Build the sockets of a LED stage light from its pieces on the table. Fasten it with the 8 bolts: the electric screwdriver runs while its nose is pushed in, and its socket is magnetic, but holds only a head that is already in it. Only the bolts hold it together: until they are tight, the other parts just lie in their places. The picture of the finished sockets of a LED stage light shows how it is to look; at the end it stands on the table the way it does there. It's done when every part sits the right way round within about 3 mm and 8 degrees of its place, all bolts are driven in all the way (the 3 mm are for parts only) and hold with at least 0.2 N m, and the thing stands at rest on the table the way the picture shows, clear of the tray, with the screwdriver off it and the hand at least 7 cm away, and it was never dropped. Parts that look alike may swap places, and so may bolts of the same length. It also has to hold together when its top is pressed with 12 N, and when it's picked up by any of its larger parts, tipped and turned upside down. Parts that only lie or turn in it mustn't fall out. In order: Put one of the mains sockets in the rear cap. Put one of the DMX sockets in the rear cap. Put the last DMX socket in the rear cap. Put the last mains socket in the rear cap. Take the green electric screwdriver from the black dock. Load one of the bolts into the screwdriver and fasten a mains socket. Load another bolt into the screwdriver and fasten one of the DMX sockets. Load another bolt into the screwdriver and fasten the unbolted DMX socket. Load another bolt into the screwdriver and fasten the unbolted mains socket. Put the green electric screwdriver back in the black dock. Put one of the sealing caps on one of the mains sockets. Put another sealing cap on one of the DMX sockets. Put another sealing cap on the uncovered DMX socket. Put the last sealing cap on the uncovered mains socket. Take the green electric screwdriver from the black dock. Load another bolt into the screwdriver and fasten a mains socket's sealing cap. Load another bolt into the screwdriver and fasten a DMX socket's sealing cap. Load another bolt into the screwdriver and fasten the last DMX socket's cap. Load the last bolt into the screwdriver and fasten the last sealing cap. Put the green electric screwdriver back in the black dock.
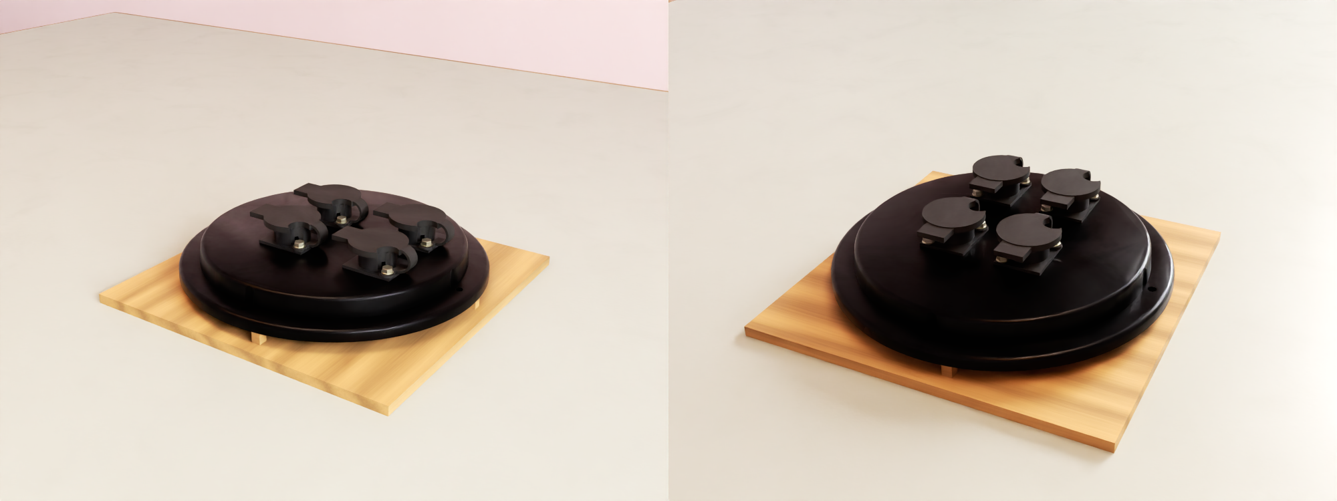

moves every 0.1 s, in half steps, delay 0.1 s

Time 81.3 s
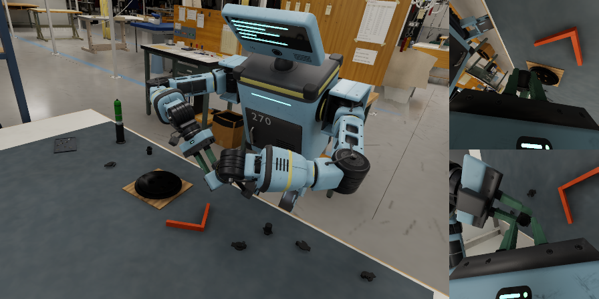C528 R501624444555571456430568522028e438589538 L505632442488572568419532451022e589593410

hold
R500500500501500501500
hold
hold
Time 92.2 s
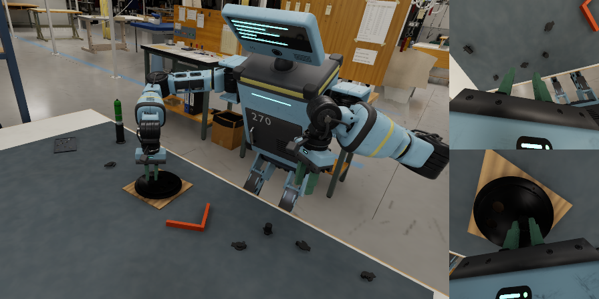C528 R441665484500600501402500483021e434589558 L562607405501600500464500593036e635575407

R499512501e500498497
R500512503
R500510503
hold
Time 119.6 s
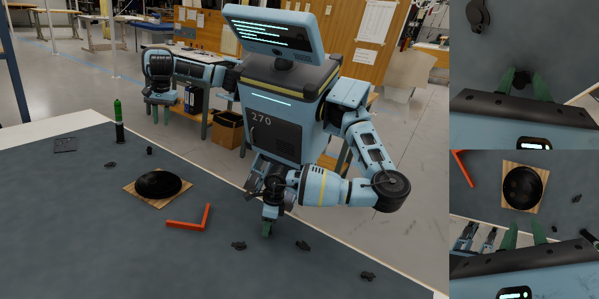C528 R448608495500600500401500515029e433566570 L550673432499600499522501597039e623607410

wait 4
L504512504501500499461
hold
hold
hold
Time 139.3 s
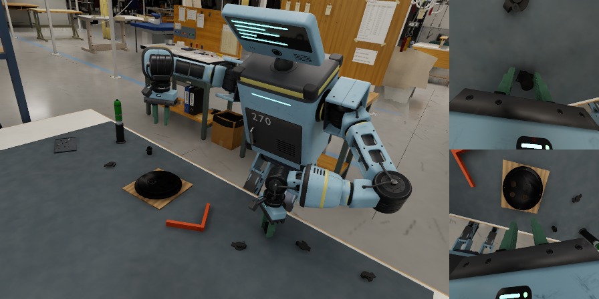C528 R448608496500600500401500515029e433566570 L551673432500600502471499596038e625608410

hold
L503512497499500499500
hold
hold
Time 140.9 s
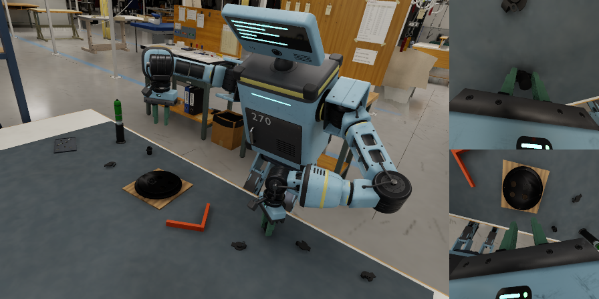C528 R448608496500600500401500515029e433566570 L551673432500600502471498596037e625608410

hold
L504510498
L503500497
L503488497499500499506
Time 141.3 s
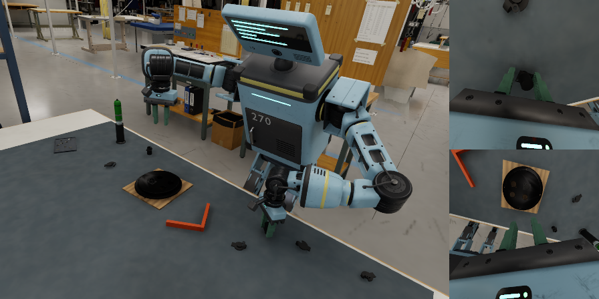C528 R448608496500600500401500515029e433566570 L551673432500600502471498596038e625608410

L501466499
L500448500497500500500
L501442499496500499500
L504444498497500497500
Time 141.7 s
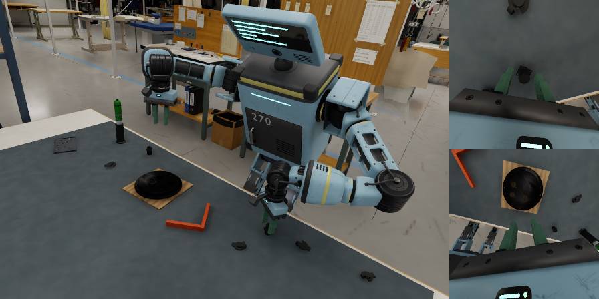C528 R448608495500600500401500515029e433566570 L551665431500600501471499596044e625604409

L506458497
L506474500499500499500
L503488500
L500496500
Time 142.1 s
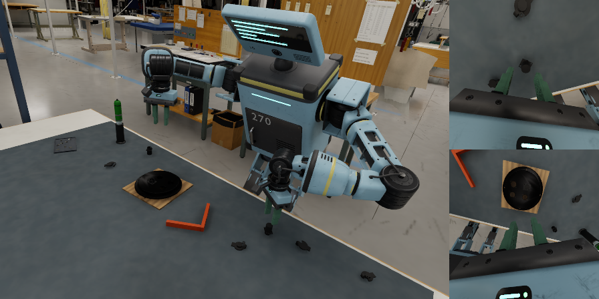C528 R448608495500600500401500515029e433566570 L552656431501600499471501596044e625601408

hold
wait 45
L500500500500500500492
L501500501500504500500
L501502501500512500500e501492499
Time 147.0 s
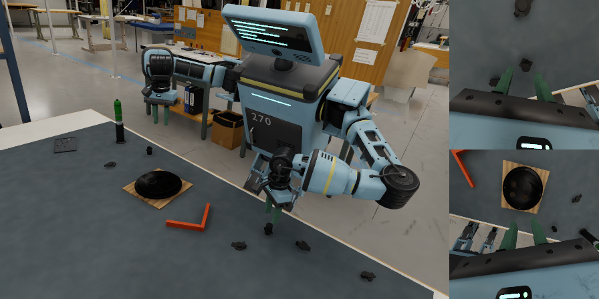C528 R448608495500600500401500515029e433566570 L552656431501600499471501596036e625601408

L501504501500522500500
L500504503500532500500
L500504503500546500500
L501504501500556500500
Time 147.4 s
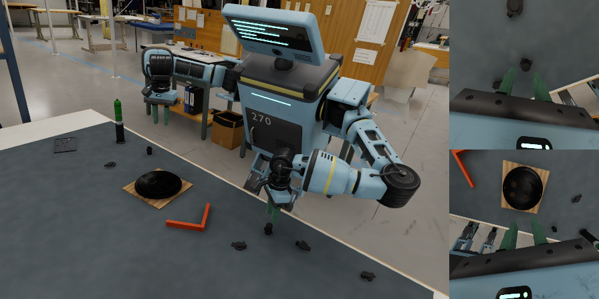C528 R448608495500600500401500515029e433566570 L553657432501600499491501600036e625600408

L503504500500560500500
L503504503500564500500
L503506503500564500500
L501510501500560500500e503490497
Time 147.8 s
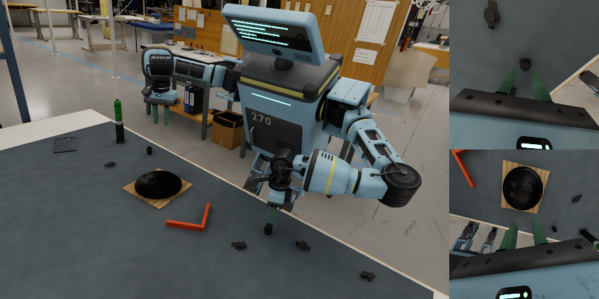C528 R448608495500600500401500515029e433566570 L553658432500600499538501592036e626599408

L501514501500550500500
L500518503500540500500
L500526503500528500500
L500532500500518500500
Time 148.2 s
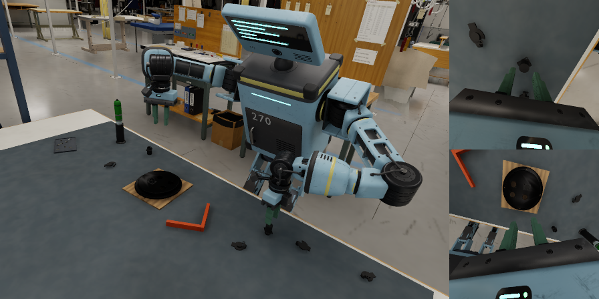C528 R448608495500600500401500515029e433566570 L553662432500600499568501573036e626599408

L501532501500508500500
L501530501
L501522501
L500514500500500500500
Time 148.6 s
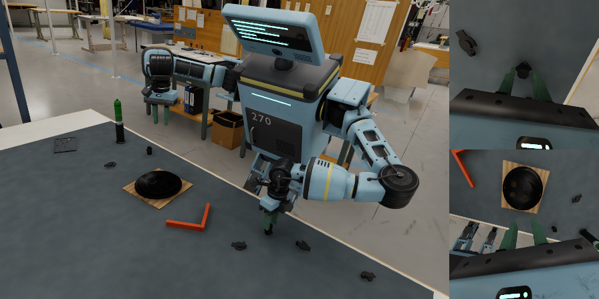C528 R448608495500600500401500515029e433566570 L553669432500600499572501569036e626602409

L499508501
hold
hold
hold
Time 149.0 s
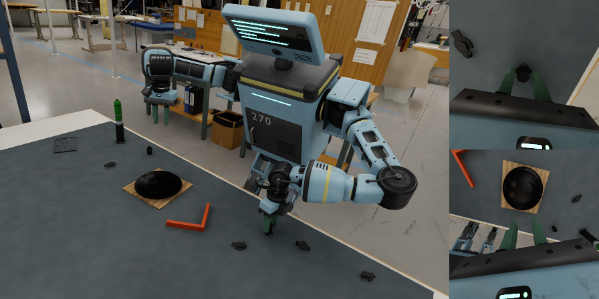C528 R448608495500600500401500515029e433566570 L553670433500600499572501569036e625602409

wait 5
L500500500500500500464
hold
hold
hold
hold
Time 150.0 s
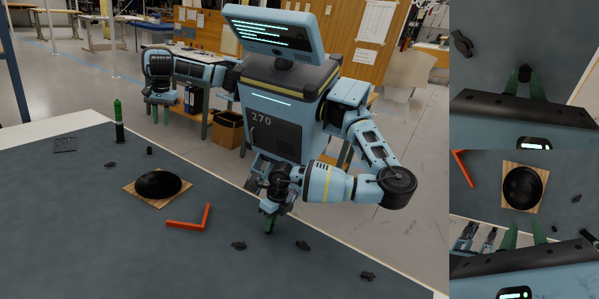C528 R448608495500600500401500515029e433566570 L553670433500600499572501569022e625602409

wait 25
L500494500
L500486500
L501472499
R501504499499500499500 L500458500
R509508490492500490500 L494444500503498503500
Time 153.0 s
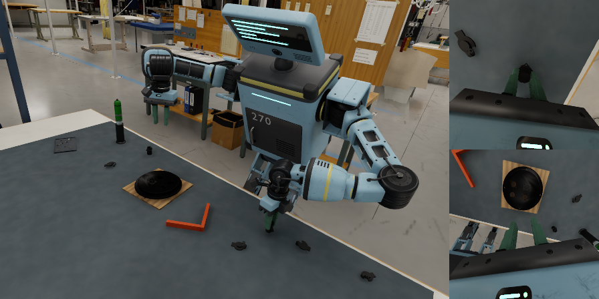C528 R448608495500600500401500515029e433566570 L554665433500600499572501569022e626600408

R520512481486500482500 L489436501506494508500
R530520468479500473500 L479438502512488514500
R538526456470500465500 L466448504519480520500e518480498
R547532446464500456500 L455460508528474528500
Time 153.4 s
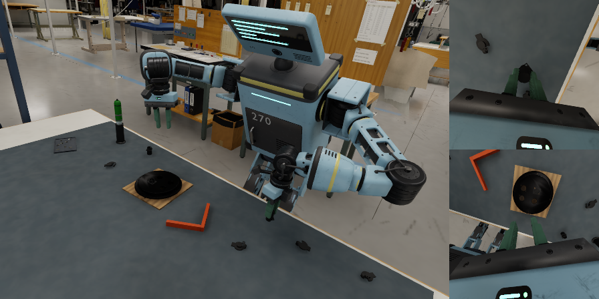C528 R454611490516598487403518513029e433571573 L550652433492599505567502574022e629595407

R558536439460500449500 L447466508537468534500
R561536436457500447500 L444472508543466536500
R558532437457500447500e503552508 L442474510547466535500
R557528438457500447500 L442474510551468533500
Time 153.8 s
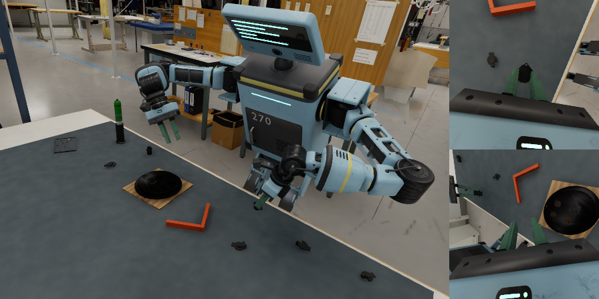C528 R466619476550577461417555502029e433582575 L538645435464589527548492588022e635598409

R555526439457500447500 L442474510554468533500
R557526441457500447500 L441472508557472530500
R557526441458502448500 L441470505558476529500
R555522442464502453500 L442470504559478527500
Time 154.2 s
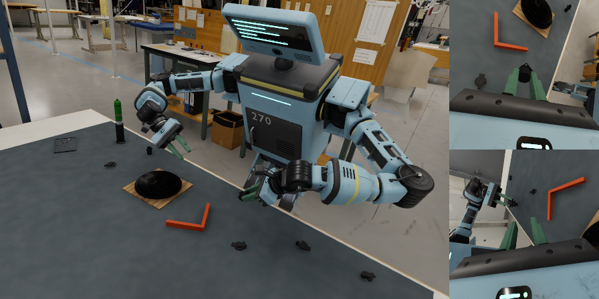C528 R479625463574536442445581479029e436601571 L525638437438562548532464588022e636606412

R556516445470502462500e542612460 L443468503562482524500e484556518
R550510454477502471500e547600464 L446468505560486523500
R542508466485500481500e543576471 L448472509556490522500
R529502477492500490500 L454476512546494518500
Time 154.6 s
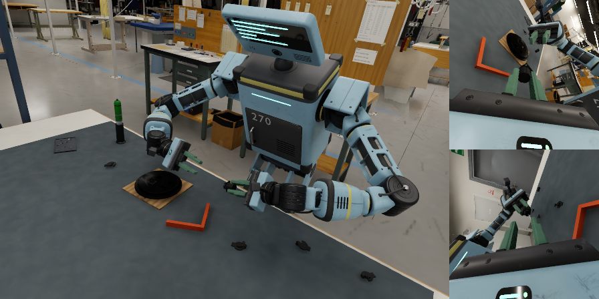C528 R490628452578503438467587463029e445622563 L513631438423524559531433567022e630619417

R521502486e516522488 L464482513535496513500
R511500494 L474488511523498507500
R504500498 L482494511513500504500
L490496508
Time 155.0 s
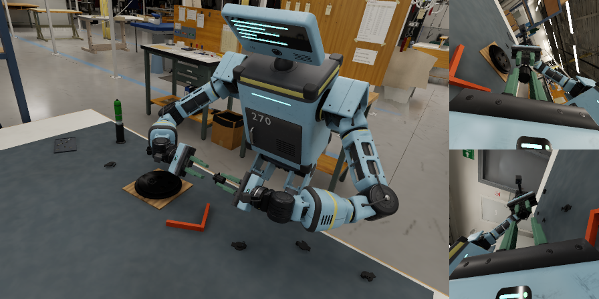C528 R494628450578500438469587461029e447625561 L505628441421503561536422551022e625626421

hold
hold
hold
hold
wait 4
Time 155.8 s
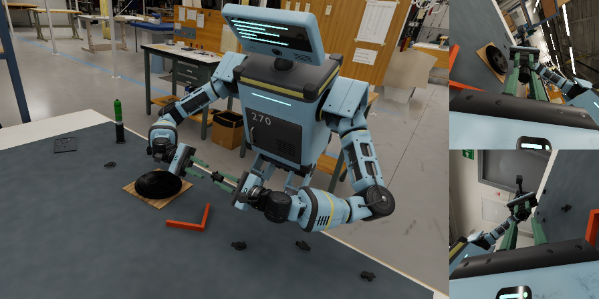C528 R494628450578500438469587461029e447625561 L505627441421502561536421550022e624626421

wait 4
R504500498
R508500497e507510495
R515498492
R518498489497500500500
R518498486
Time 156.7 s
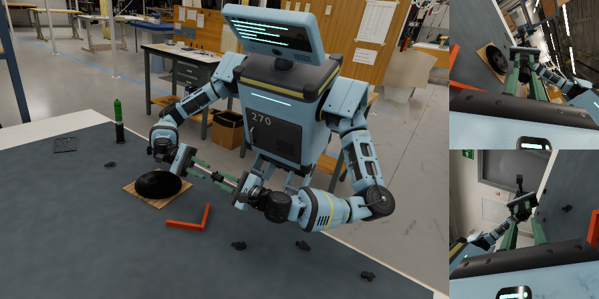C528 R496628448578500438469586461029e449626559 L505627441421502561536421550022e624626421

R518498486500498500500
R515498489
R510498492
R504498496
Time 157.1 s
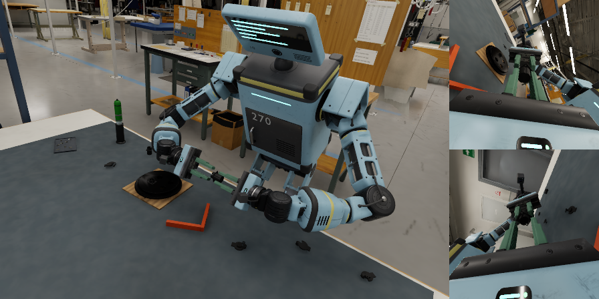C528 R499627446579500439469586460029e450627556 L505627441421502561536421550022e624626421

hold
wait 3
R501500499
R505500494
R508500491
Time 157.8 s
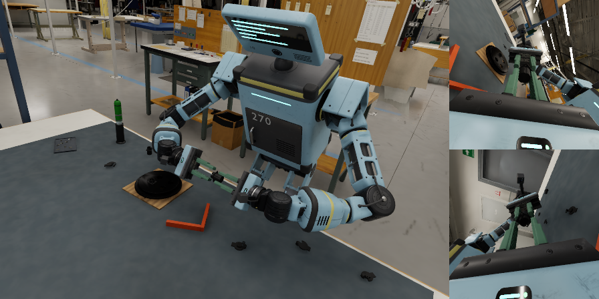C528 R500627445579500439469586460029e450627555 L505627441421502561536421550022e624626421

R510500492
R510500492
R508500494
R508500494
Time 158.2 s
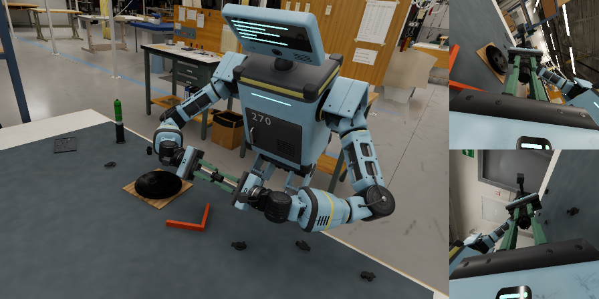C528 R502627443579500439469586460029e450628554 L505627441421502561536421550022e624626421

R510500495
R510500495
R499500501 L499500501
hold
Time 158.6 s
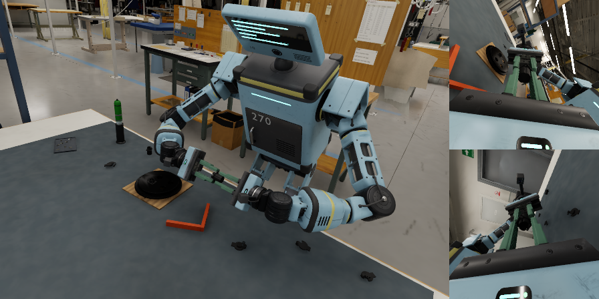C528 R503627443579500438469586460029e451628553 L505627441421502561536421550022e625626421

hold
hold
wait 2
R500500500500500500471
hold
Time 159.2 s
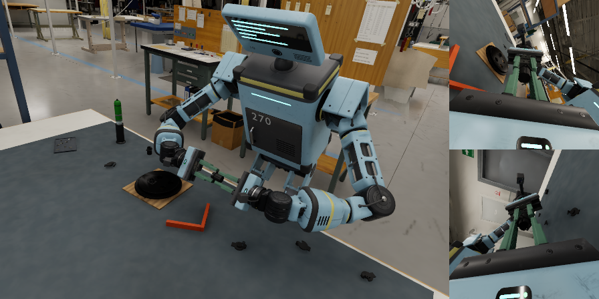C528 R503627443579500439469586460029e451628553 L505627441421502561536421550022e625626421

hold
R501500501
hold
hold
hold
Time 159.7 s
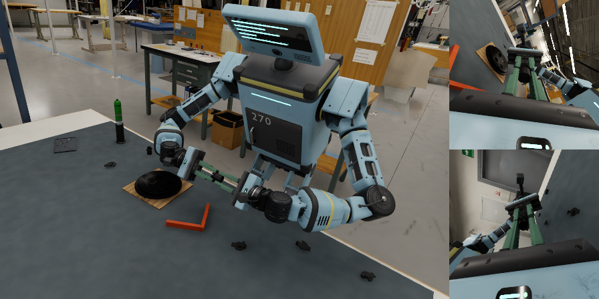C528 R503627443579500438469586460021e451628554 L505627441421502561536421550022e625626421

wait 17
L499500499500500500515
L499500499500500500514
hold
hold
hold
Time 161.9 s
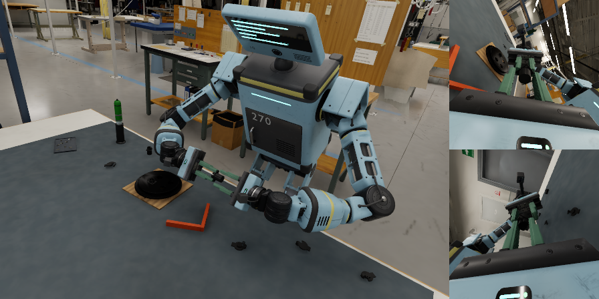C528 R503627443579500439469586460021e451628554 L505627441421502561536421550036e624626421

L506500497
L512498492
L525496482498500496500
L538494473495500490500
L551490465488500481500
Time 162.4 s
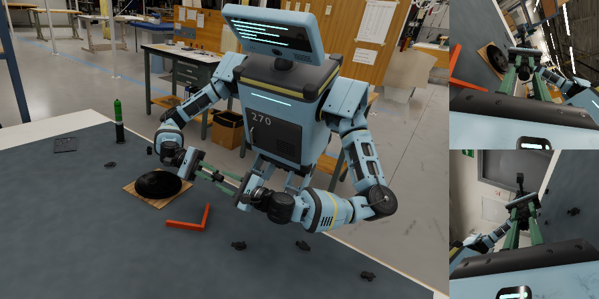C528 R503627443579500439469586460021e451628554 L509627438421505561535421551036e629623420

R499500501500500503500 L561486460479500470500
R488504510503500508500 L568480459473500459500
R475512521508500515500 L572476457468500449500e542386466
R460520534513500528500 L572474454462498444500
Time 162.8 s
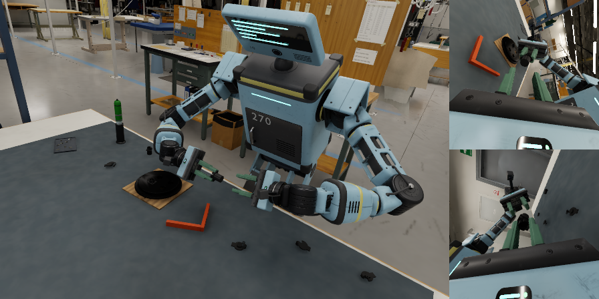C528 R501628445579504439465585461021e448625556 L523623430426535557514425564036e640603412

R446526548517500537500 L571474451461498442500
R436532558520500546500 L574472451460496439500
R432532565524498551500e455412546 L579468453460496439500
R429530568526496554500 L579466455459496441500
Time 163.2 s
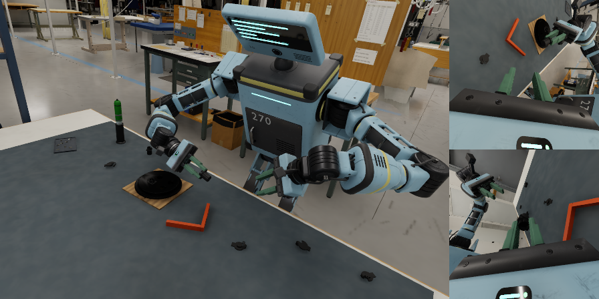C528 R489634456573536441441575472021e438608566 L539617419450578538483448584036e642586409

R425528570528496555500 L579464455459496441500
R422530570528494555500 L572466460464498448500e474450490
R420534573529494554500 L561472466470498456500
R417530573531494552500e494456524 L546480474477498466500
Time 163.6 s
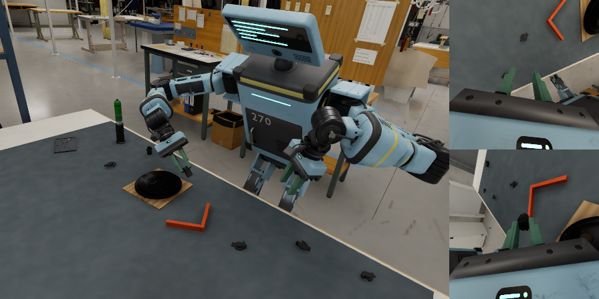C528 R472641471551573455415549483021e434595574 L556610409485598511466485593036e638576407

R415520572529492551500 L529486483483500477500
R422522567529490548500 L515494489491500486500
R432530563527492544500
R446534548521494536500
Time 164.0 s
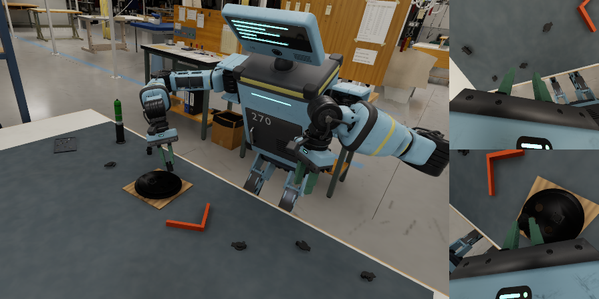C528 R454646487521594475403518485021e434589578 L562607406500600500463500593036e636573407

R460538534517494526500
R477542522512496516500 L500500500
R491538510
R497530503501500501500e500502497
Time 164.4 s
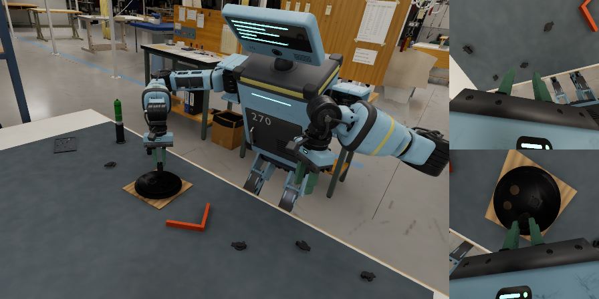C528 R446654494505599486401502483021e434591578 L562607406500600500464500593036e636573407

R499520501
R500510500
hold
hold
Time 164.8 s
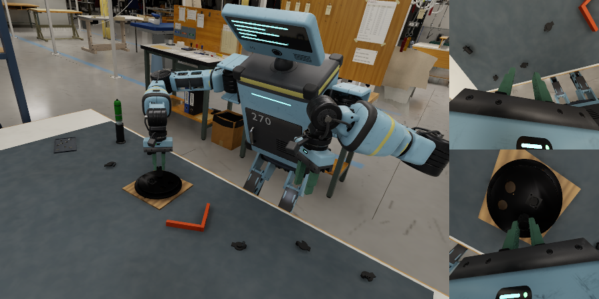C528 R446658494505599486401502483021e434591577 L562607406500600500464500593036e636573407

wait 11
R500502500
R500506500
R500510500
R500510500
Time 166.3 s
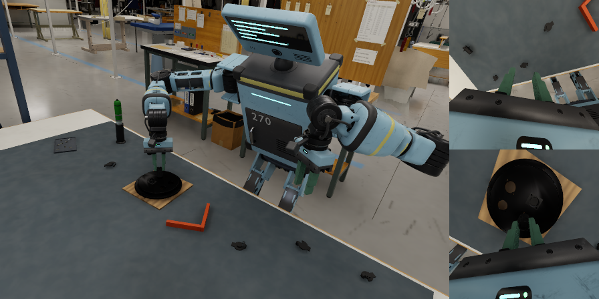C528 R446659494505599486401502483021e434591577 L562607406500600500464500593036e636573407

R500510500
R501506501
R500502503
R499500504
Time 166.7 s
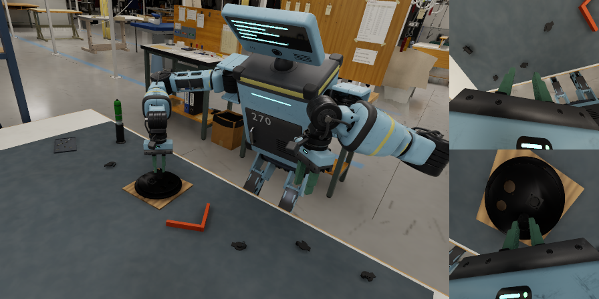C528 R446661494505599486401502483021e434592577 L562607406500600500464500593036e636573407

R500500506
R500500506
R499500507
R499500507504500501500
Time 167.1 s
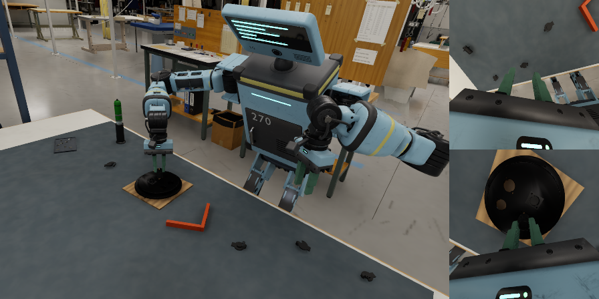C528 R446661495505599485401502483021e435591578 L562607405500600500464500593036e636573407

R499502507
R499504504509500502500
R500506503511500502500
R501508501513500504500
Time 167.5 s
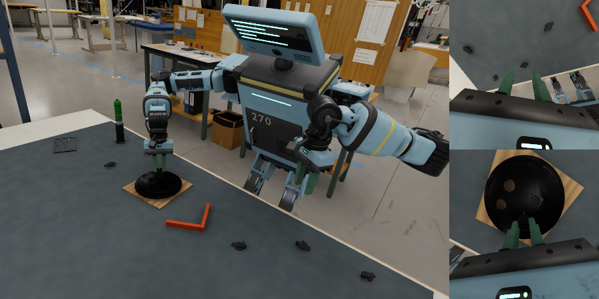C528 R446661495504599488401502483021e434592576 L562607405500600500464500593036e636573407

R501508501513500504500
R500508500511500502500
R501508499510500504500
R501510499509500502500
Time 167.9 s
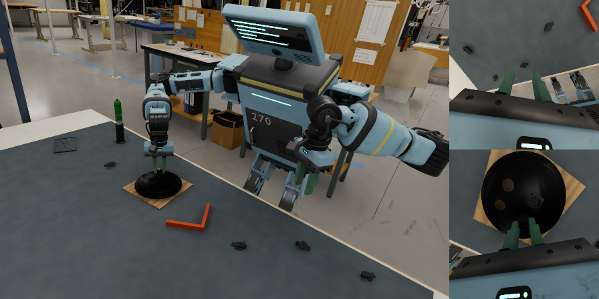C528 R447662494501600496401500483021e434593571 L562607405500600500464500593036e636573407

R501512499
R501512499503500500500
R501512499
R501512499
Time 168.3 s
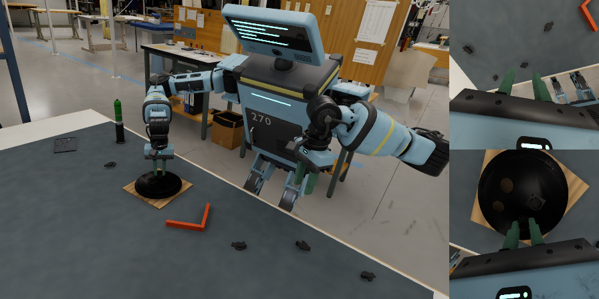C528 R447665494500600499401500483021e434594569 L562607406500600500464500593036e636573407

R503512500
R503512500
R503512500
hold
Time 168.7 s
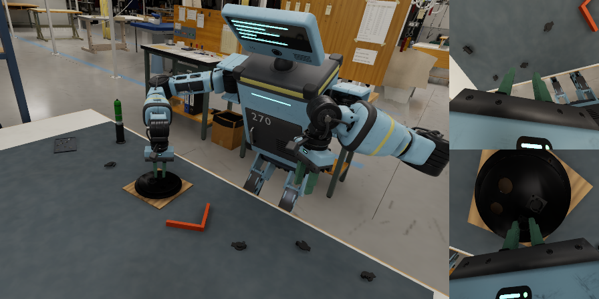C528 R447667494500600500401500483021e434595568 L562607406500600500464500593036e636573407

hold
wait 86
R503508500500500500515
R503508500500500500508
hold
